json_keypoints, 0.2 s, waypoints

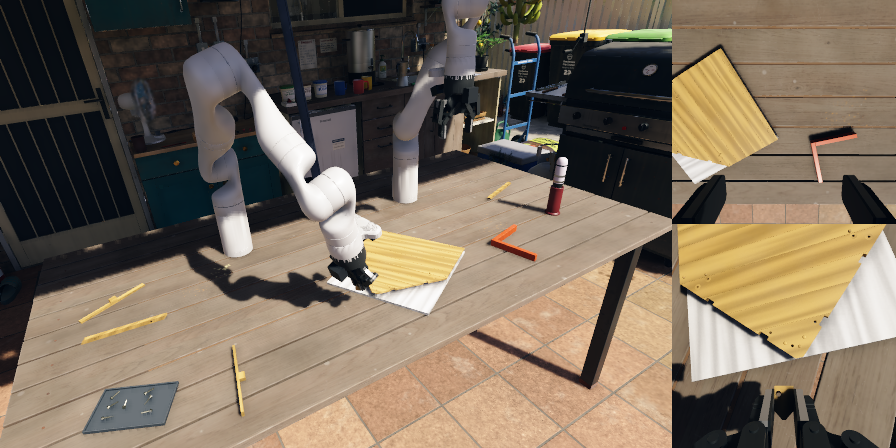R 515 -151 81, -27 33 -90, 94 32 -16, 15. L 387 248 341, 0 0 -100, 0 100 0, 85. Camera 1196 -536 641, -80 39 -46, 47 88 -7
{"right": {"points": [546.7, -191.5, 189.3, 498.4, -156.9, 83.6, 531.3, -145.9, 78.0]}, "left": {"points": [387.2, 248.5, 461.1, 387.2, 300.9, 341.0, 387.3, 195.5, 341.2]}}

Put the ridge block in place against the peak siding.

{"right": {"points": [546.8, -185.7, 184.7, 503.6, -136.9, 83.5, 521.7, -128.8, 81.6]}, "left": {"points": [387.3, 248.3, 461.1, 387.3, 300.8, 341.0, 387.4, 195.4, 341.2]}}
